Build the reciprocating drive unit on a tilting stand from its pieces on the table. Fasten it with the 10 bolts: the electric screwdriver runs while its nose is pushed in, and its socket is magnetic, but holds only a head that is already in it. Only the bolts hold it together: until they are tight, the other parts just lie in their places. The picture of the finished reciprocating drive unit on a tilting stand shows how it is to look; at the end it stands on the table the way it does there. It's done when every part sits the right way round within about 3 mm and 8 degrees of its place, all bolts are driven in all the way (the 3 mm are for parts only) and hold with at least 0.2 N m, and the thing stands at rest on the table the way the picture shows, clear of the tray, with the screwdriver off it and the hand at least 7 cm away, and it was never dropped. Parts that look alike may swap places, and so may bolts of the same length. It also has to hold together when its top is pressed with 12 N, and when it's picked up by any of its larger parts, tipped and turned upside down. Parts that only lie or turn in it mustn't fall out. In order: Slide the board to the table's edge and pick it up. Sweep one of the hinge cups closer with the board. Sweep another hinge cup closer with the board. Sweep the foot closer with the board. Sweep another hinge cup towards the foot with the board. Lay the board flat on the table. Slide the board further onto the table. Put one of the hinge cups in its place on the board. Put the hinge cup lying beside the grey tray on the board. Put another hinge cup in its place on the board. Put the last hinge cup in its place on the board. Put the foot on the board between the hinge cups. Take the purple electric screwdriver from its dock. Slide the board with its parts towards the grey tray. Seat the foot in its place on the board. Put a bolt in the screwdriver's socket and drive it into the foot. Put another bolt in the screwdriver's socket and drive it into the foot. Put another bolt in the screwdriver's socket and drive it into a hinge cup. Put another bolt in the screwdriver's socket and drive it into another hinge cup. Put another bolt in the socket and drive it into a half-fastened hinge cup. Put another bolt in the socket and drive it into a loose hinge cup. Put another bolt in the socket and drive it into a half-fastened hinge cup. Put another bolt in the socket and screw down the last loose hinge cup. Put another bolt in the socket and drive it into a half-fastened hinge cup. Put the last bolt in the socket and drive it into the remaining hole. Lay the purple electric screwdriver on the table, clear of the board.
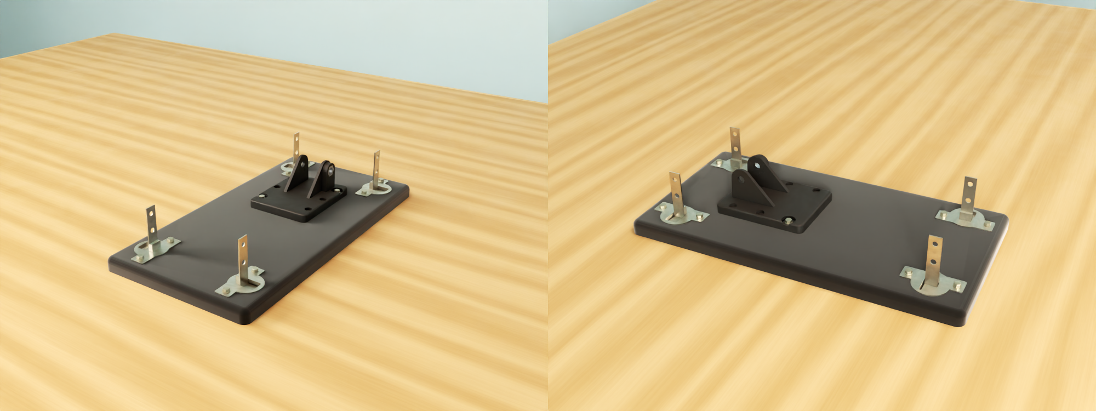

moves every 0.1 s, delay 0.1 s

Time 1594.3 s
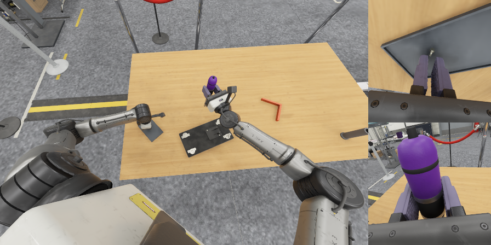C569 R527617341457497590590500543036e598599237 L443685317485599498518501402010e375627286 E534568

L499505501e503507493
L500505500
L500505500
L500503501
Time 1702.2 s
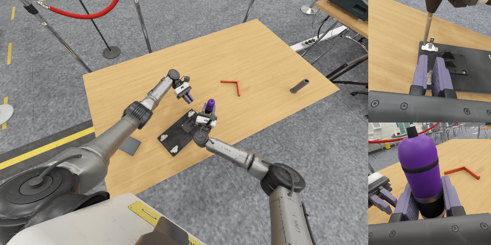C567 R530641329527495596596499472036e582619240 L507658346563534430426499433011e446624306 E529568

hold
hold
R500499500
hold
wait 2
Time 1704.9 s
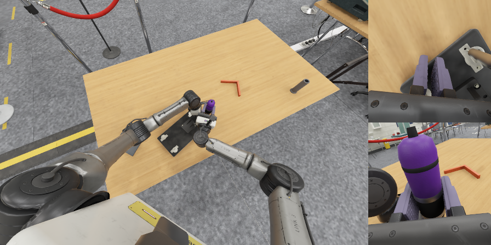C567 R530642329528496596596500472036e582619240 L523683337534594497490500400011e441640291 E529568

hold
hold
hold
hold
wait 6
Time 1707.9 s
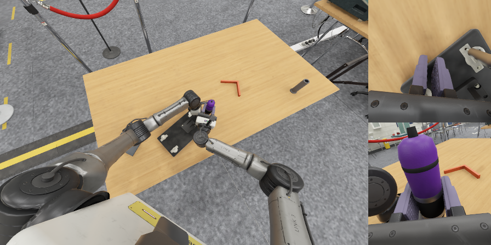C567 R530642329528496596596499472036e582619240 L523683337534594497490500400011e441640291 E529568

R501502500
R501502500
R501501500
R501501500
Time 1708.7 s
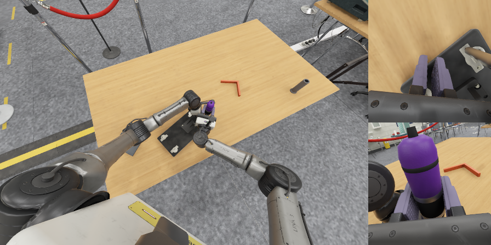C567 R530644329528496596596499472036e581620239 L523683337534594497490500400011e441640291 E529568

hold
R500499500501500500500
hold
hold
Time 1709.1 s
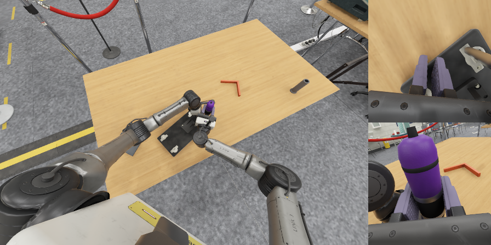C567 R530645330528496596596499472036e581621239 L523683337534594497490500400011e441640291 E529568

R501501500
R501503500
R500504500
R500505500
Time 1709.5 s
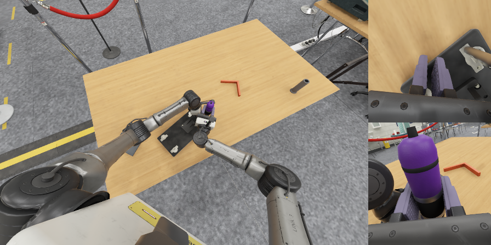C567 R530645330528496596596499472036e581621239 L523683337534594497490500400011e441640291 E529568

hold
hold
R501503500
R501504500
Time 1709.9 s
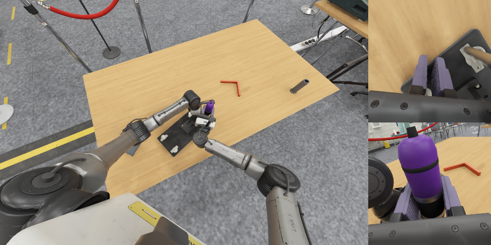C567 R530646330527496596596499473036e580621239 L523683337534594497490500400011e441640291 E529568

hold
hold
R500503499
R500504499
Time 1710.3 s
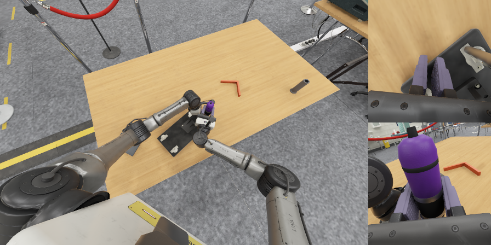C567 R530646330527496596596499473036e580621239 L523683337534594497490500400011e441640291 E529568

hold
hold
hold
hold
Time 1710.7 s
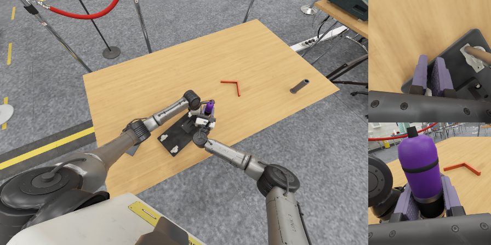C567 R530646330527496596596499472036e580621239 L523683337534594497490500400011e441640291 E529568

R501504499
hold
hold
R500504500
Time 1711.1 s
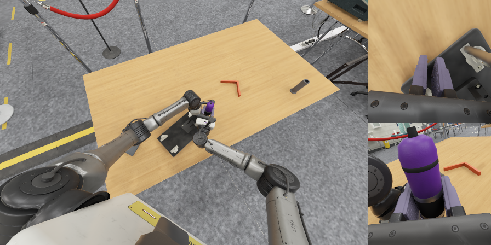C567 R530647330527496596596499473036e580621239 L523683337534594497490500400011e441640291 E529568

hold
hold
hold
R500504499
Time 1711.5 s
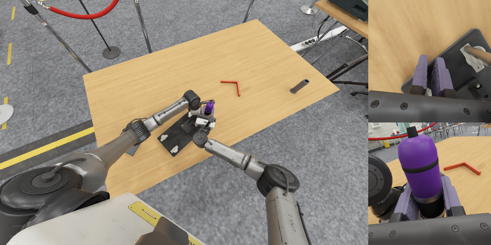C567 R530647330527496596596499472036e580621239 L523683337533594497490500400011e441640291 E529568

hold
hold
hold
R501504499
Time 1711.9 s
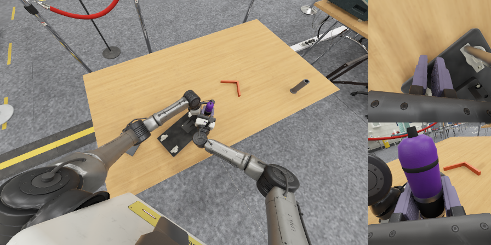C567 R530647330527496596596499472036e580622239 L523683337533594497490500400011e441640291 E529568

hold
hold
R500504499
hold
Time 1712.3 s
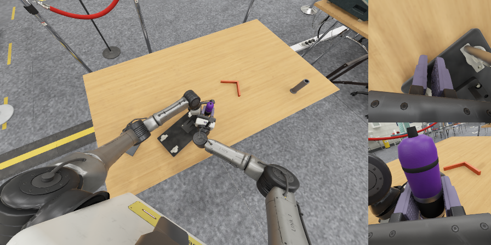C567 R530647330527496596596499473036e580622239 L523683337533594497490500400011e441640291 E529568

hold
hold
R500504499
hold
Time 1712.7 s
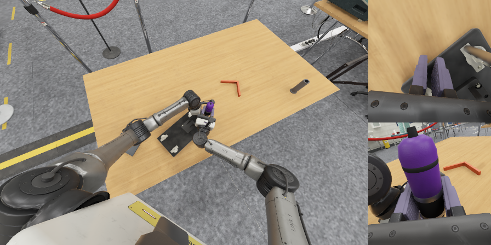C567 R530647330527496596596499473036e580622239 L523683337533594497490500400011e441640291 E529568

hold
R501504499
hold
hold
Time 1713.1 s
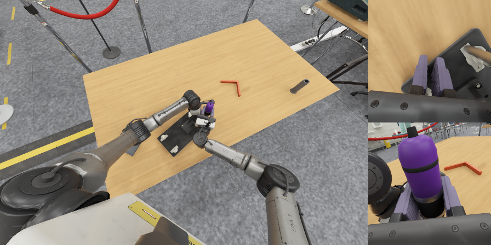C567 R530647330527496596596499473036e580622239 L523683337533594497490500400011e441640291 E529568

R500504499
hold
hold
hold
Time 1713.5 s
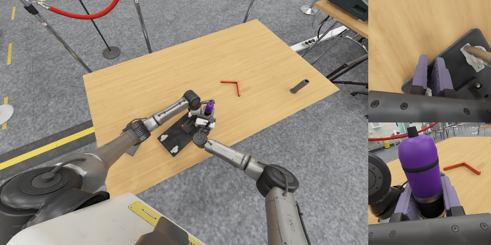C567 R530647330528496596596499472036e580622239 L523683337533594497490500400011e441640291 E529568

Re460577434
hold
R504507496
hold
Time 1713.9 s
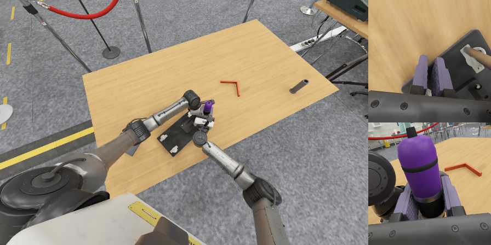C567 R532647334528494596596498472036e572640226 L525682341534594497489501401010e443639295 E529568

hold
hold
hold
hold
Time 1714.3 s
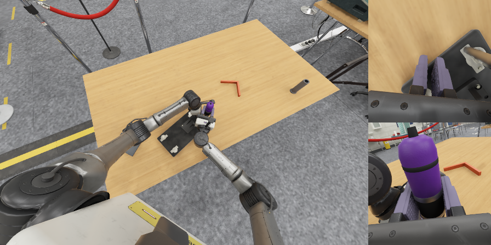C567 R533647334528495596596499472036e571640226 L525682341534594497489501401011e443639295 E529568

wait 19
R500504498
R500502498
R500500498
R500499498
R499498498
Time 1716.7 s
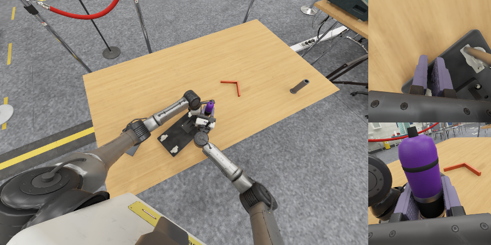C567 R533646334528495596596499472036e572640226 L525682341534594497489501401011e443639295 E529568

R499498498
R499495498
R499492499
R500491499
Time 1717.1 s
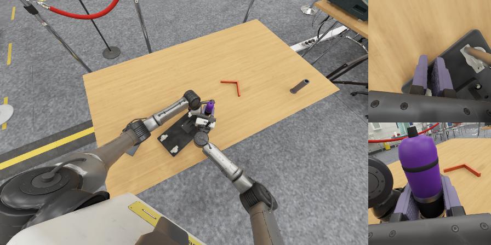C567 R530645329528495596596500472036e571640222 L523682337534594497490501400011e441639291 E529568

R500491499
R500494499
hold
hold
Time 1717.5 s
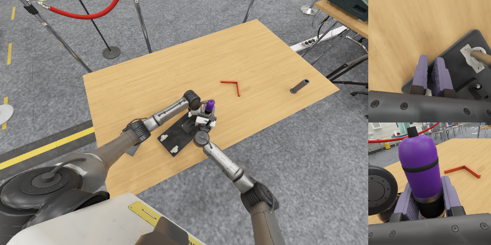C567 R530642329528495596596500472036e571640223 L523683337534594497490501400011e441640291 E529568

hold
hold
hold
hold
R500499499
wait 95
R501498500
R501495500
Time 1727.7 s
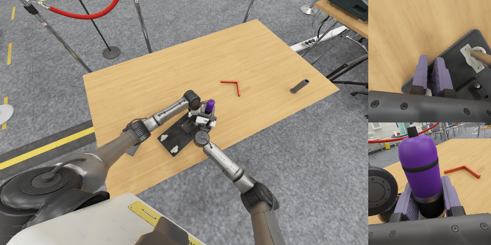C567 R530642329528495596596500472036e571640223 L523683337534594497490501400011e441640291 E529568

R501488500
R501481499
R505477497
R510476492500499500500
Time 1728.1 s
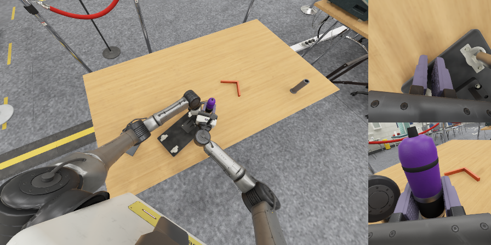C567 R531636329527495596596500472036e574639223 L523683337534594497490501400011e441640291 E529568

R518478486500498500500
R526481478500497500500
R531485472500497500500
R533488468500497499500e539487469
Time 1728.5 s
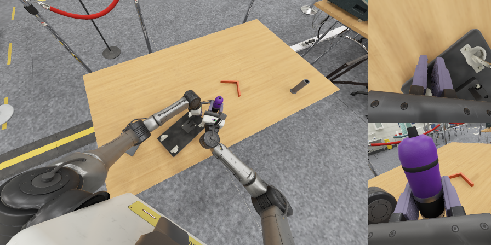C567 R538628324525496597597500475036e582636219 L523683337534594497490500400011e441640291 E529568

R534488468500497500500 L501503498
R535487468501496500500 L501501498
R535487467501496500500 L501495498
R535488467500496500500 L501487498
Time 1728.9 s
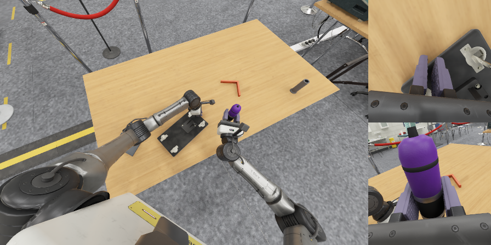C567 R552622310520496598598499480036e599630204 L523683337534594497490500400011e441640291 E529568

R534487469500497500500 L500479499500501500503
R535486470500497500500 L497474498500502500503
R536487471500496500500 L492472492500506500503e487496507
R537489471500496500500 L487472484499512500503
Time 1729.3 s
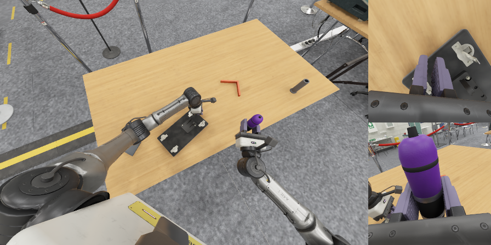C567 R567617296515496599599500485036e612620186 L523674336534594497489500401011e440639292 E529568

R536489470500497500500 L482472477498518499496
R535488469501497499500 L477474471498523499500
R532488470501497499500 L475475466498525498500
R529489473500497500500 L474475464498526497500
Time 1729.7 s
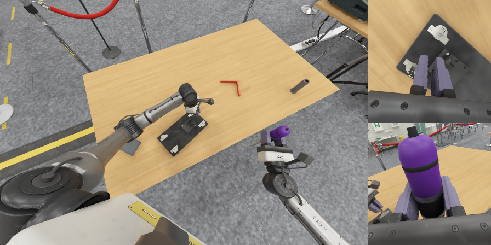C567 R583612283509495599600499491036e620605166 L515662327533594487465500406010e430637294 E529568

R523491480 L475477466498524497500
R515494487500498500500 L477480470498522497500e476493504
R508497493 L482484477498517498500e479489508
L487489486498512498500e484489508
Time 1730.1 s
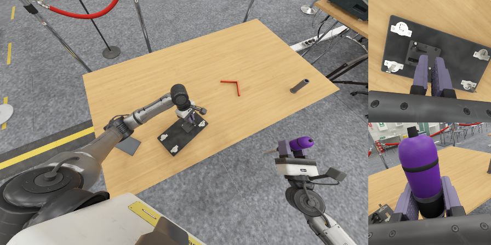C567 R593608274505496600600499495036e622593154 L505652312530592474435500424010e419636294 E529568

R501499500 L494495492498507499500
L498498497
hold
hold
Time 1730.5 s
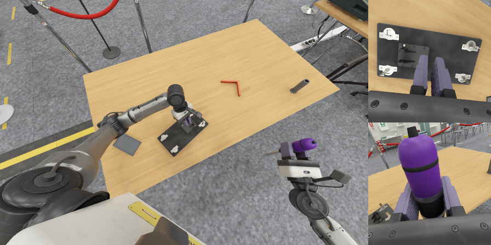C567 R594608273505496600600499495036e622592153 L501649308528591469426500432010e415633296 E529568

hold
hold
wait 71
L499502499501501500500
L496505498504504500500
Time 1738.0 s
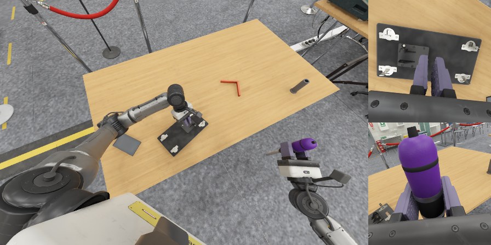C567 R594608273505496600600499495036e622592153 L501650308528591469426500432010e415633296 E529568

L490511496508508501500
L483518493512513502500
L478524490516517503500
L475528488519521504500
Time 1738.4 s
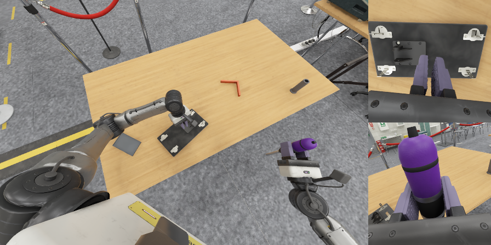C567 R594608273505496600600499495036e622592153 L496656305522595479417507445010e410633295 E529568

L474529487520524505500
L473530486520525507500
L474528487518524508500
L476525488515521509500
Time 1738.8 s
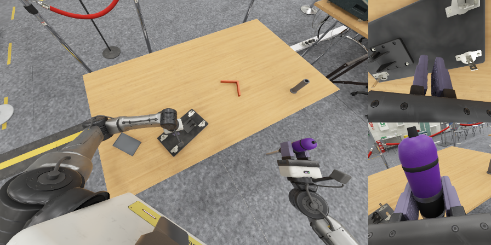C567 R594608273505496600600499495036e622592153 L483670298508600505402509485010e398631292 E529568

L481520491512517507500
L487513494509511505500e492496500
L493508496505506503500
hold
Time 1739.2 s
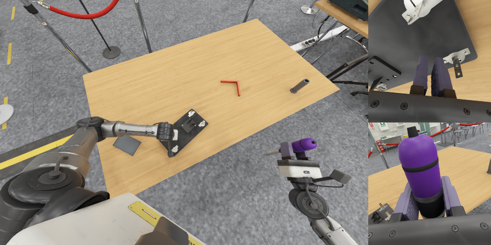C567 R594608273505496600600499495036e622592153 L476677295502598518400501504010e394630291 E529568

L500500500
hold
hold
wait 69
L500497500
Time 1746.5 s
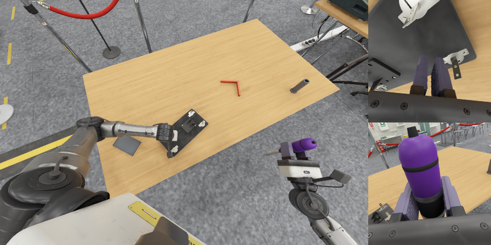C567 R594608273505496600600499495036e622592153 L476677295502598517400501504010e394630291 E529568

L500493501
L500486502
L500480503
L500477509
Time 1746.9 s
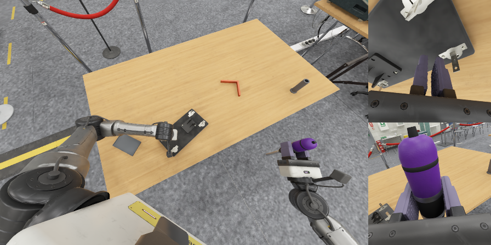C567 R594608273505496600600499495036e622592153 L476672295502598518400501504010e394629292 E529568

L500475517
L499475527
L498477536
L497479541
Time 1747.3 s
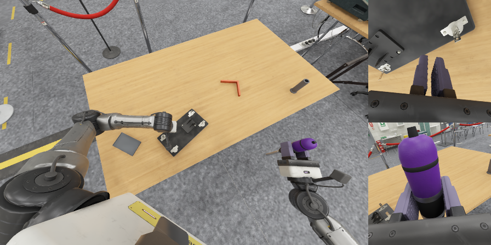C567 R594608273505496600600499495036e622592153 L475660307502598517400501504010e393622298 E529568

L499481543
L499483541
L499485536
L499489526
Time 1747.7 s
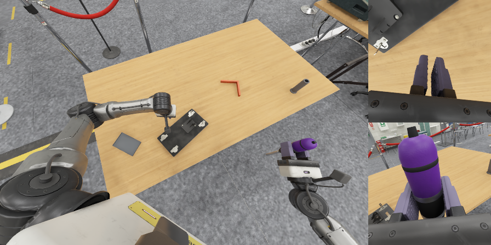C567 R594608273505496600600499495036e622592153 L475654322502598517400501504010e394618302 E529568

L500493516
L501497508
hold
L500500500
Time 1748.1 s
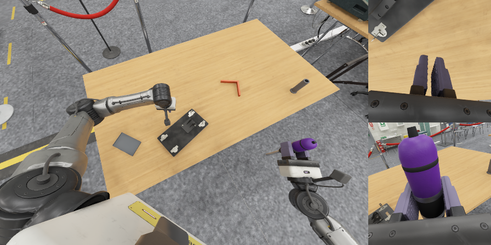C567 R594608273505496600600499495036e622592153 L475651328502598517400501504010e395615304 E529568

hold
hold
hold
B502503500
B508511500
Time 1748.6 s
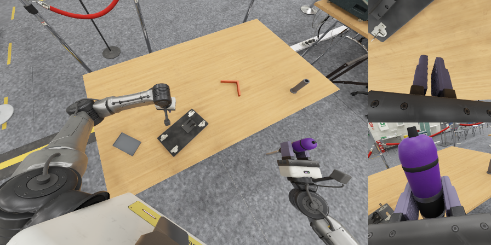C567 R594608273505496600600499495036e622592153 L474651328502598518400501504010e395615304 E529568

B517523500
B525535500
B530543500
B532544501
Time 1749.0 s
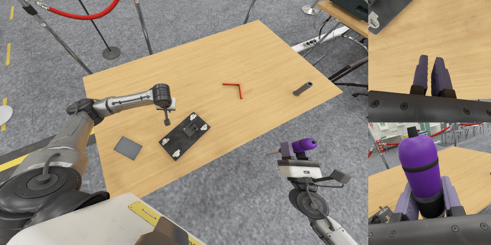C568 R593610280505496600600499495036e619593163 L474653336502598518400501504010e392617315 E529568

B530541501
B524533500
B516522499
hold
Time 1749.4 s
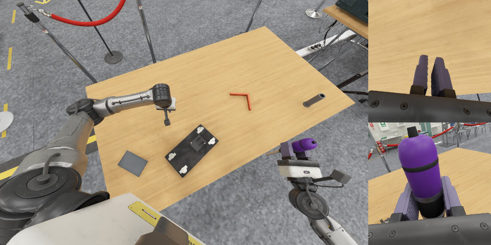C567 R596606281507495600600499493036e622590160 L478649338502598518400501506010e397613315 E529568

hold
hold
hold
hold
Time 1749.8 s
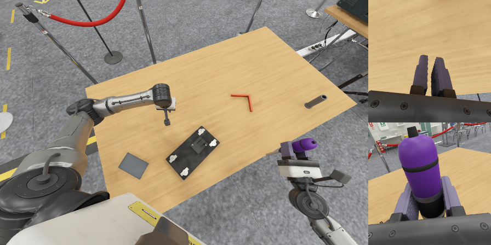C567 R594608274506496600600499494036e620591154 L475651331502598517400501505010e395615308 E529568

hold
hold
hold
hold
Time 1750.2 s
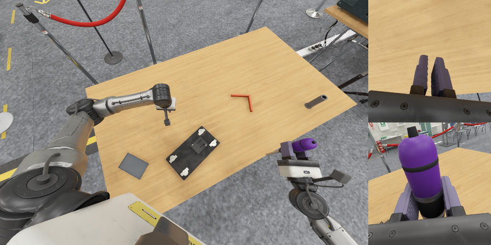C567 R593608275506496600600499494036e620592154 L475651332502598518400501505010e395615308 E529568

hold
hold
E492500
E468498
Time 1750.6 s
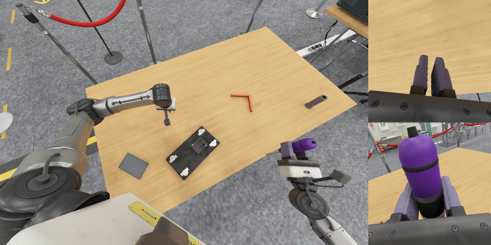C567 R593608275506496600600499494036e620591154 L475651332502598518400501505010e395615308 E529568

E435496
E404494
E386494
E387494
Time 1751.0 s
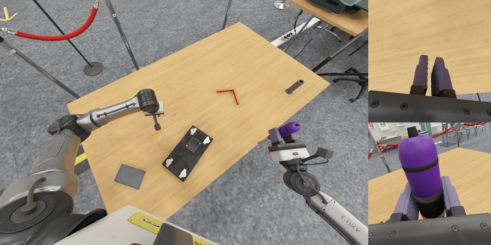C567 R590610288490496599599499510036e636594173 L464653325499598518401501489010e388617289 E512567

E408495
E442497
hold
hold
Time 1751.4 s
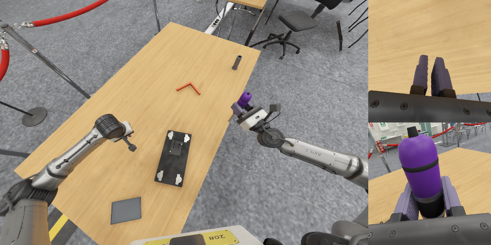C566 R554613321448496585585499552036e646597238 L425656300492598516415501447010e373620235 E491566

hold
hold
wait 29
R501500501
R503500505499502501500
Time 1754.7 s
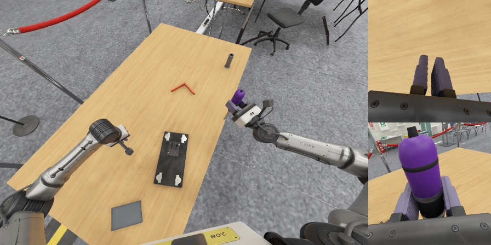C566 R549613325442496582582499558036e645597247 L421656295491598515419501442010e373620227 E490565

R507502512497504502500
R511504520495507503500
R517506528492511505500
R523509534490515507500e495502511
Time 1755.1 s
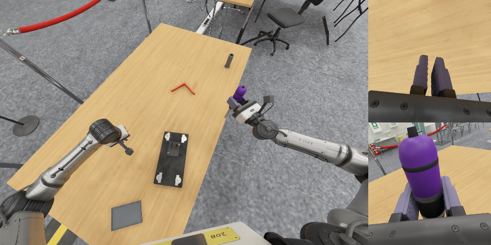C566 R554615333452500587587508548036e644598249 L421656295491598515419501442010e373620227 E490565

R529512539488518510500
R534514544485522514500e491503515
R540516547483526519500
R548520550482532526500e486508520
